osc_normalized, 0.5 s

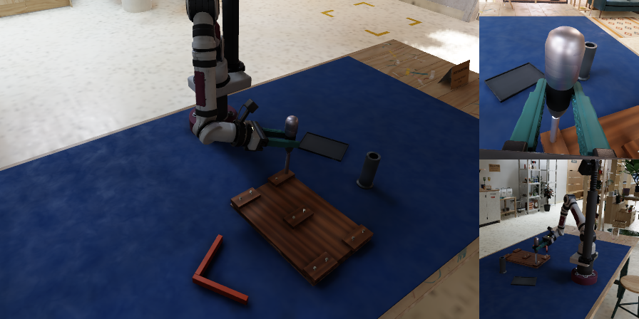R 358 42 149, 29 90 -32, 95 -30 -1, 29. Camera 923 -510 741, -63 42 -65, 55 83 1

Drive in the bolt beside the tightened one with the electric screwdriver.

[0.000, 0.000, 0.000, 0.000, 0.000, 0.000, 1.00]
